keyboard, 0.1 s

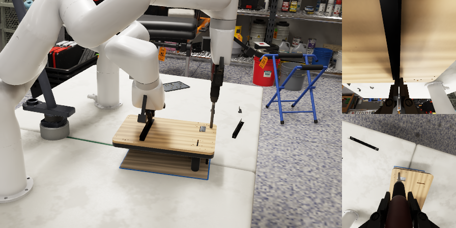R 161 334 1064, 0 100 0, 1 0 -100, 34. L -44 482 1094, 6 88 46, -99 -1 15, 1. Camera 610, 2 40 91, 100 -5 0

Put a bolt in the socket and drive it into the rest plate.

R> w1 x34 L> x1
